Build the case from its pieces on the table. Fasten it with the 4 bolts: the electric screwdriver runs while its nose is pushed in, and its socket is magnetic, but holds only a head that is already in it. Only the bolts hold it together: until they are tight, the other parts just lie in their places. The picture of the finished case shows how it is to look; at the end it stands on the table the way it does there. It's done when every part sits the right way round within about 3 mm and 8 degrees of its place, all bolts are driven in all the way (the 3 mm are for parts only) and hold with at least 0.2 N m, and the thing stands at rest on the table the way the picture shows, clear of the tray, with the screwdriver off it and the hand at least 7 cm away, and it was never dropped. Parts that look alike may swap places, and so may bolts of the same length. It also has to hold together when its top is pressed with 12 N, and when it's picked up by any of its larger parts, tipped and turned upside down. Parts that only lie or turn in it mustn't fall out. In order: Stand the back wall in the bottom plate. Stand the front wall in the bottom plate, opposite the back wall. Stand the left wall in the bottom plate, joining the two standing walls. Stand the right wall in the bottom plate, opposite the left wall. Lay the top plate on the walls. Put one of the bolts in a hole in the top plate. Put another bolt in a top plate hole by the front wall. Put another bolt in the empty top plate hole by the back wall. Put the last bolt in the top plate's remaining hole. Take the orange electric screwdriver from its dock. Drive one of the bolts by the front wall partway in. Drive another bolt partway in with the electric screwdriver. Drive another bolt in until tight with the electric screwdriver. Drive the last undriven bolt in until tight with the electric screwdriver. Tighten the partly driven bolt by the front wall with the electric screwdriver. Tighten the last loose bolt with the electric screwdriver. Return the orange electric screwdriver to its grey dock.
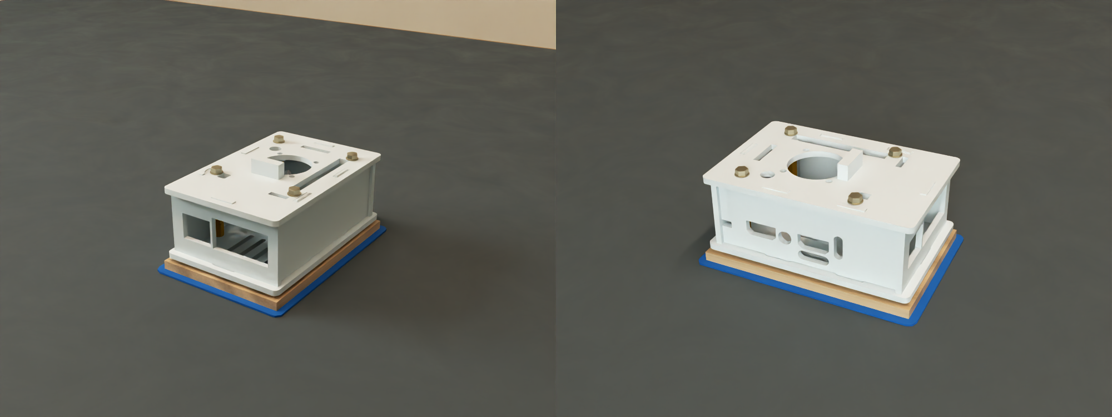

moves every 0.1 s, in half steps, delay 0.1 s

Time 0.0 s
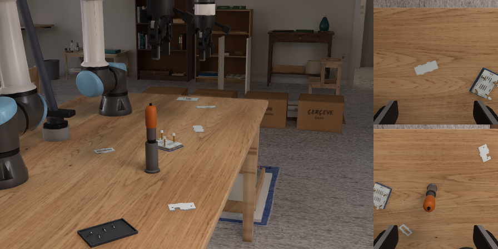C515 R480542583499600501475501403085 L515558694501600500475500403085

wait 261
L500500500500500500488
L498506500500504500500
L496518503500512500479
L495536507500526500500
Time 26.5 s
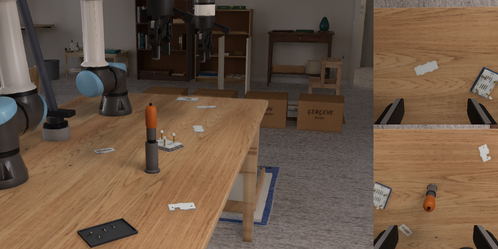C515 R480542583499600501475501403085 L515559694501600500471500404061

L494554511500538500488
L492570511500550500500
L490582514500560500500
L488588514500564500500
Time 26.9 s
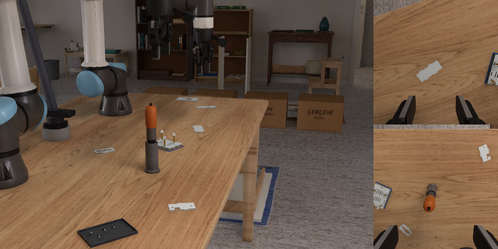C515 R480542583499600501475501403085 L513574697500600500438500421049

L486590512500566498500
L484590513500566498500
L484590513500564498500
L486588512500560500500
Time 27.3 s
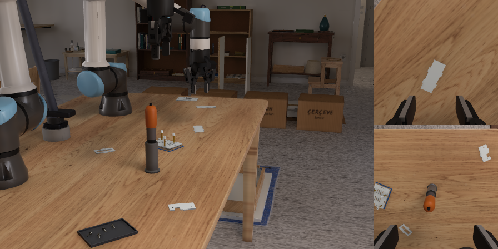C515 R480542583499600501475501403085 L510594700501600500408501461049

L487576510500554500500
L489558508500542498500
L495536505500526498500
L499518504500514500500
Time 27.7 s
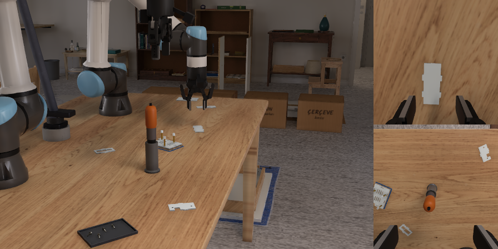C515 R480542583499600501475501403085 L508606701501600500401501490049

hold
hold
hold
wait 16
L500502500500500500496
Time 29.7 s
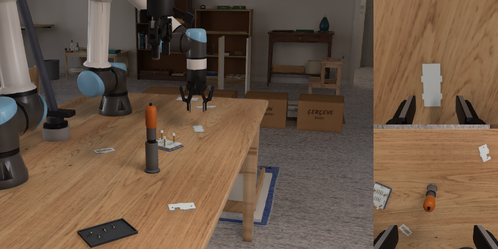C515 R480542583499600501475501403085 L508608702501600500400501494049

L502510498
L505520493
L506532485
L507542481500498498500
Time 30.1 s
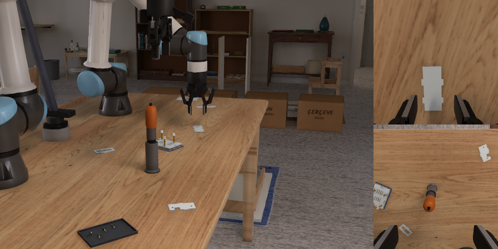C515 R480542583499600501475501403085 L509612700501600500400501494045

L508548483
L506546485498498500500
L504540489
L503532493
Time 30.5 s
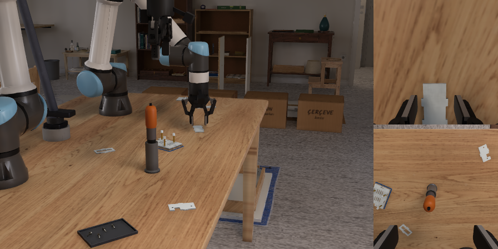C515 R480542583499600501475501403085 L510621697500600500400500492045

L502524498
L500516500
L498512500
hold
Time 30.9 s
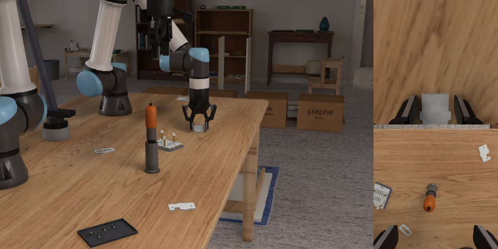C515 R480542583499600501475501403085 L510626696501600500400501492045

L500504500
hold
hold
hold
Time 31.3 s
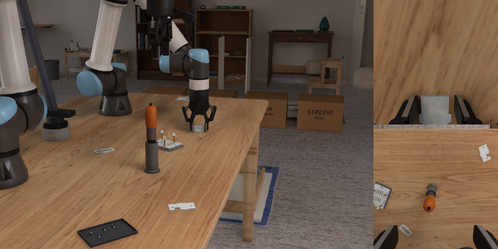C515 R480542583499600501475501403085 L510626696501600500400501492045

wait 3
L500500500502500500496
hold
L500500500500500498494
hold
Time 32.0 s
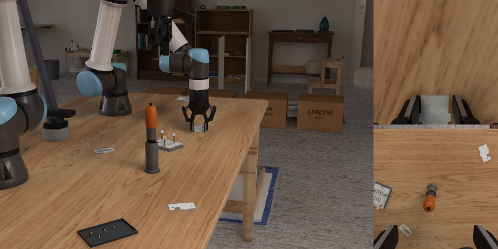C515 R480542583499600501475501403085 L510626696501600500400501492038

hold
L500502500500500500496
hold
L502502500500500500495
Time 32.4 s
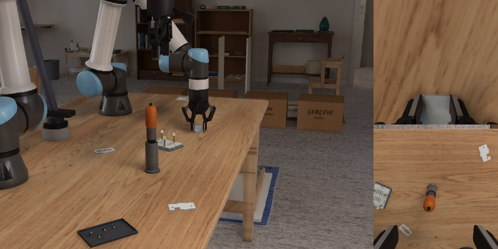C515 R480542583499600501475501403085 L510626696501600500400501492034

L502502500500500498496
hold
hold
L502502500500500500490
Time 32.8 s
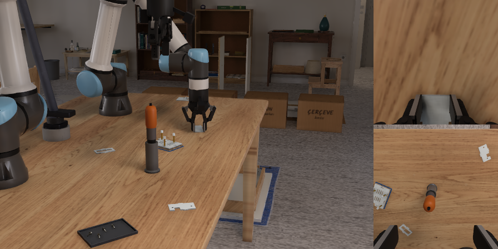C515 R480542583499600501475501403085 L510626696501600500400501492033

hold
hold
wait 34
L500498500
R500502502500500500479 L500490500
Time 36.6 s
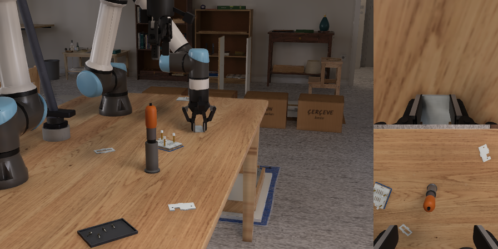C515 R480542583499600501475501403085 L510626696501600500400501492032

R501508510504498501500 L497480496498502498500
R505518521510494501460 L495470491496506499500
R511532537516488502500 L489464479492516497500
R516544550523484503478 L481460464485528496500
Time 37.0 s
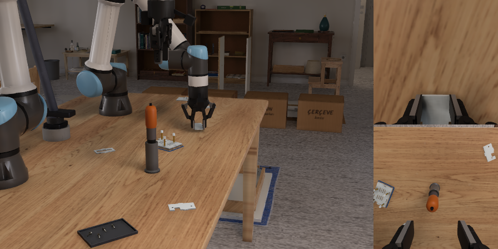C515 R481544587499600506478505403045 L509621695502600498400502496032

R517554560531482502500 L472462446476540491500
R518560568535480501500 L463462431470550488500
R519562574536478499500 L460464423467554483500
R519562576538478498500 L458466421467556479500
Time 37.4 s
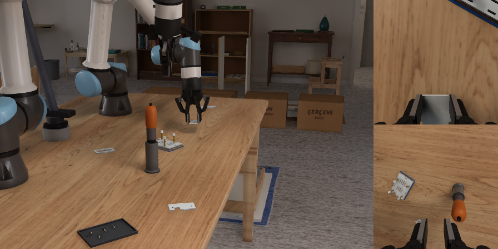C515 R484555598495597524490523403020 L504613684506598482403510522032

R517564576538478496500 L456466422466556475500
R517564576536480495500 L454466422466556473500
R517562572534484495500 L454464418467554466500
R512560565530486496500 L457466417466552465500
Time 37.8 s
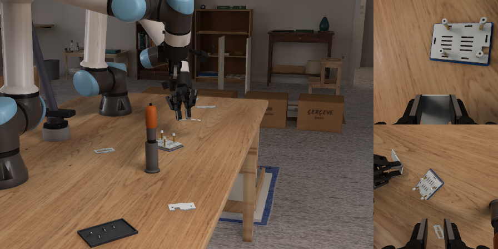C515 R489570617490586550507550414020 L493605665511588454428539557032

R506556556521490495500 L457466415468550460500
R503548546516494496500 L458466419470546458500
R499540535 L459468429472540460500
R498530525 L465474442475532465500
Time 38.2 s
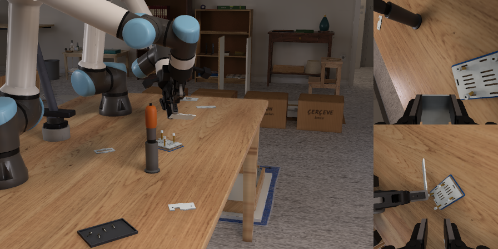C515 R490580627488579560513561422020 L485598649515574435462565566032

R498520516 L475482457482524474500
R499512510 L486490474488514486500
L494496489493506493500
L497500496
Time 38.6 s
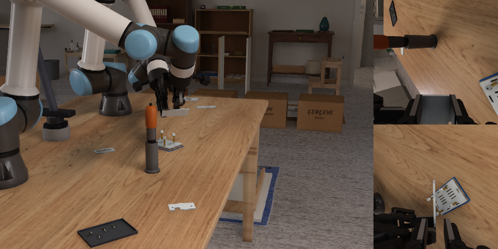C515 R489585632488578561514562423020 L479594640515562423489579561032

R500500500
hold
hold
hold
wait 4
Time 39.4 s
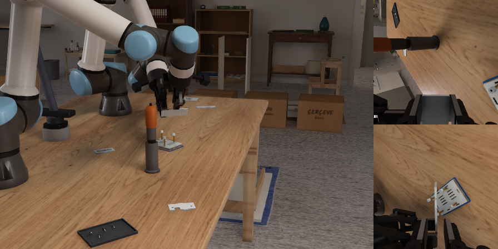C515 R489585632488578561514562423020 L479594639515561422489579560032

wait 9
R500502502
R498504502
R499508506
R500512512
R498518514
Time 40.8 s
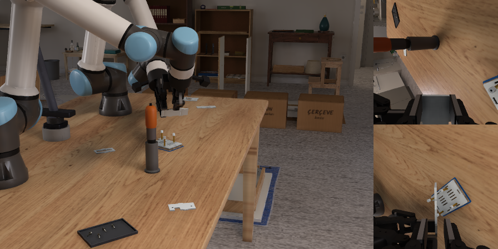C515 R489587633488578561514562423020 L479594639515561422489579560032

R496522517
R496522517
R498518516
R500514512
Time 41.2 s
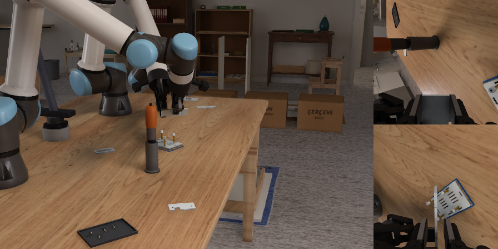C515 R489592637488578561514562423020 L479594639515561422489579560032

R499510508
R499506504
hold
hold
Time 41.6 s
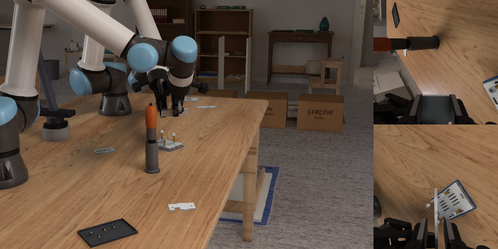C515 R488593638488578561514562423020 L479594639515561422489579560032

R500500500500500500480
hold
hold
hold
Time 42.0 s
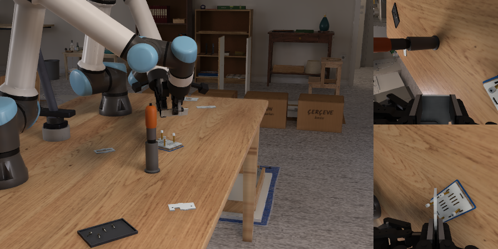C515 R488593638488578561514562423002 L478594639515561422489579560032

L502500500500500500517
hold
hold
hold
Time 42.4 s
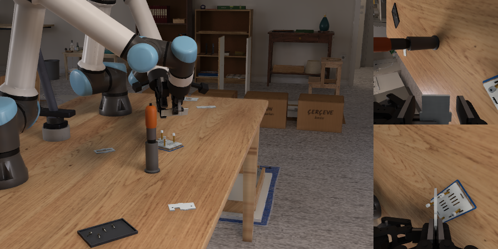C515 R488593638488578561514562423002 L479594639515561422489579560049

L498500500
L497496505
L497492508
L499486518
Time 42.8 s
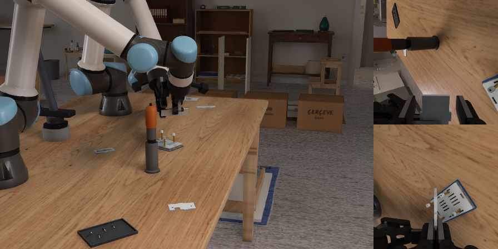C515 R488593638488578561514562423002 L478593640515561422489579560050

L498480525
L494478527
L494480525
L497484521
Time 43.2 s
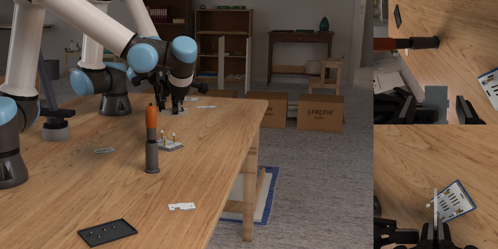C515 R488593638488578561514562423002 L477588646515561422489579560050

L500490512
L499496504
hold
L500500500
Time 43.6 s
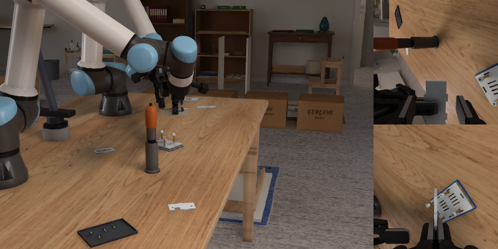C515 R488593638488578561514562423002 L477587648515561422489579560050

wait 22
L500498502
R501502506494506503500 L497494508
R500506516485512508500 L497490519
R496512527476522514500 L501486536501494508500
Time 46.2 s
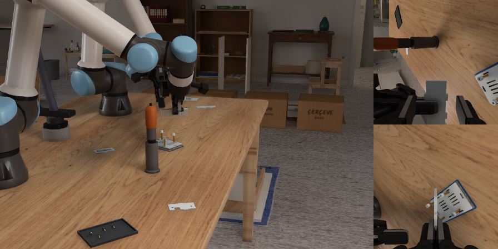C515 R488594639488580559510560421002 L477586649515561422489579560050

R493518535466534519500 L506484554502488516500
R494524543457546521500 L511490573506480525500
R495526549450552519500 L517498588507472535500
R493526552448556516500 L524510595510464541500
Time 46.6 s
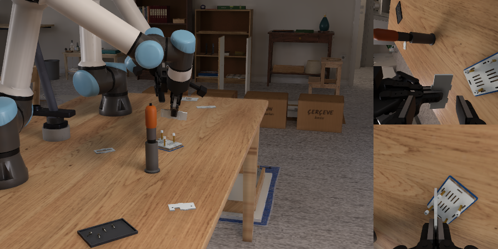C515 R487598647489592538479535409002 L478584662515565425471575559050

R493526550449554512500 L531518599513458545500
R494528541458546506500 L533520598513454547500
R493534533468538503500 L533518598513452547500
R493540521478526503500 L533518600515452544500
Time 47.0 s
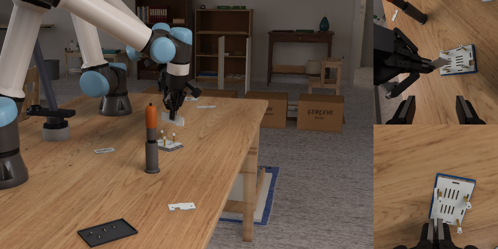C515 R486604656490599508444501417002 L485587684513574434431555548050

R495542509488514502500 L535518598514452542500
R496540503 L535520602514448540500
R498536498 L536522604516446538500
R498528498 L533522602515446536500
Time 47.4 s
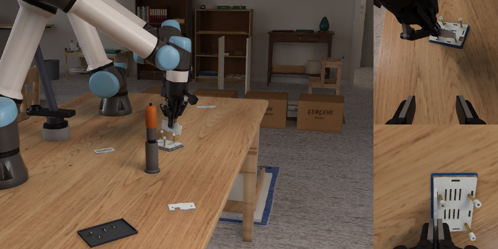C515 R485613658489599501437494423002 L492591706512583445406526519050

R500518498 L532522605515446536500
R500508500 L530520605515444534500
L529518603517444532500
L531518601517444530500
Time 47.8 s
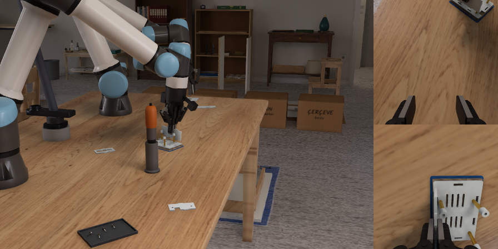C515 R485617658489599501437494423002 L498596728509590457402501480050

L533518602516442528500
L533520602518440526500
L533520600517440522500
L533520602517438522500
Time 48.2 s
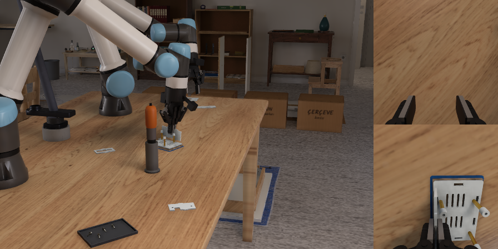C515 R485617658489599501437494423002 L505600750507595470422487439050

L533518602517440520500
L534518604518438515500
L534518606518438513500
L531518603518438513500
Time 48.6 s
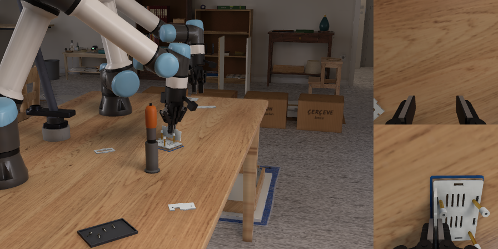C515 R485617658489599501437494423002 L511603770505598481454486412050

L529520599520438511500
L527516589519444507500
L526512579517452506500
L519508560513464504500
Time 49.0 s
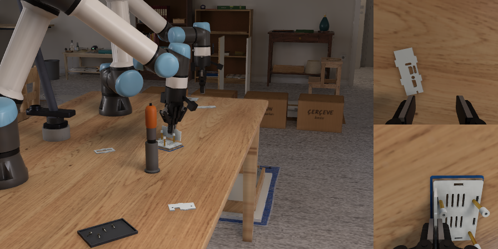C515 R485617658489599501437494423002 L517607793501600496502496400050

L512506541508478501500
L507504519506490499500
hold
hold
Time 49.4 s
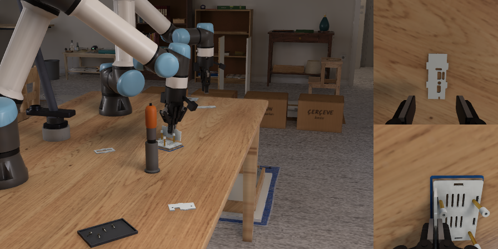C515 R485617658489599501437494423002 L520608800501600501516501401050

L500500502500500500500
hold
hold
hold
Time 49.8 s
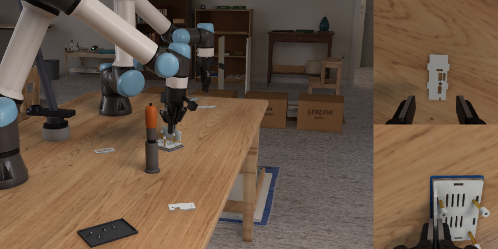C515 R485617658489599501437494423002 L520608800501600501516501401050

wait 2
R500500500498500500500
R498502498
R498504498496500503500
R498506500495502507500
R498506500495502507500
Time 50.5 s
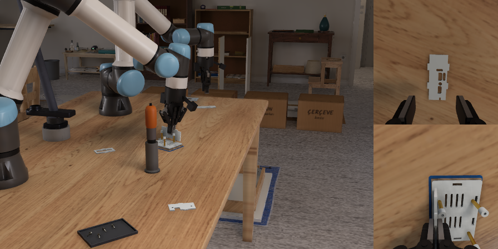C515 R484617658489599500437493423002 L520608800501600501516501401050

R498504500497500505500
R498504500
R498506500498500502500
R498506500500500500500
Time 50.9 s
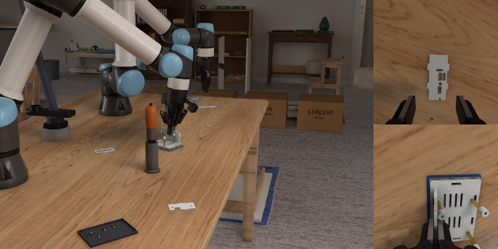C515 R484618658485599497437488424002 L520608800501600501516501401050

R500504502
R501504504502500498500
R503504504506500497500
R503504504508500497500
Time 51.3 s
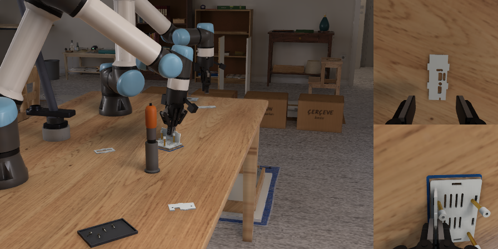C515 R484619658486599497436489424002 L520608800501600501516501401050

R500502500506500497500
R500502498505500495500
R501502496506498497500
R501502494504496497500
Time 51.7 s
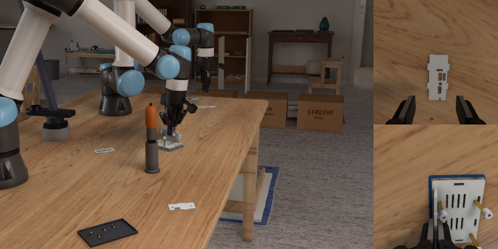C515 R484619658488599502436494423002 L520608800501600501516501401050

R501504494
R501504496499500496500
R502506498497502494500
R500506500497504492500
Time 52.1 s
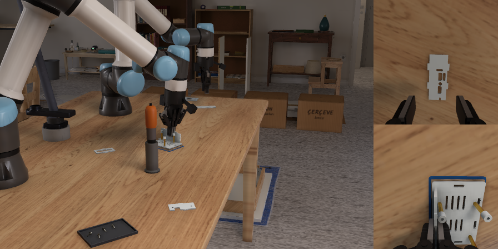C515 R484619657491600503437496423002 L520608800501600501516501401050

R498504500499506492500
R498504500
R498504498499498496500
R496504499499496494500
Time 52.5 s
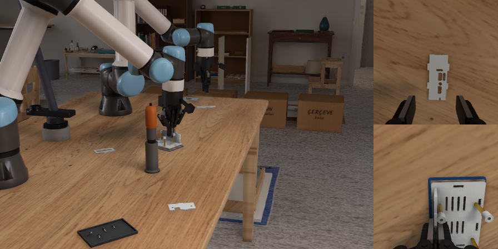C515 R484619658495600502435498424002 L520609800501600501516501401050

R498504498499496494500
R498504500
R500504500500500500500
R500506500500502500500
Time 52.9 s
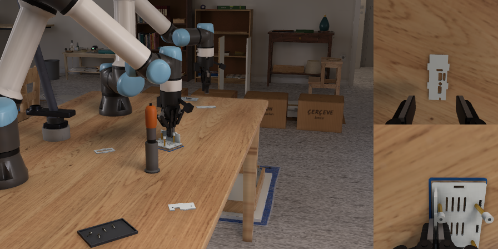C515 R484620658499600501436500423002 L520608800501600501516501401050

hold
hold
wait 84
L498502498500500500496
L492508497
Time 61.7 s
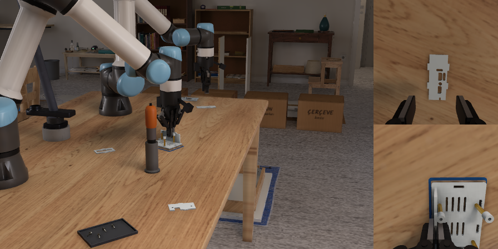C515 R484620658499600501436500423002 L520609800501600501516501401050

L483520496500502500500
L477534495
L473544494500504500500
L473546492
